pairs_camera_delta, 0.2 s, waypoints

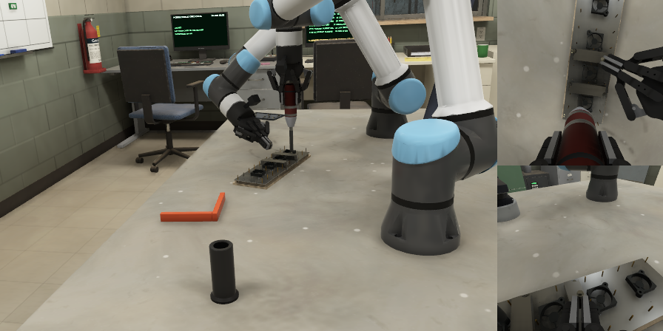R 48 -70 1458, 57 67 -47, -76 22 -61, 2. L 123 -204 1461, 5 95 31, -93 -7 35, 36. Camera 463, -5 -95 -31

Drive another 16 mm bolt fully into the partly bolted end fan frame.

R: position x=+1 y=+13 z=-6 rotation rx=-0.6 ry=+1.4 rz=-0.9 grip=-1 | L: position x=+0 y=+2 z=+0 rotation rx=+0.1 ry=+0.0 rz=+0.0 grip=-10
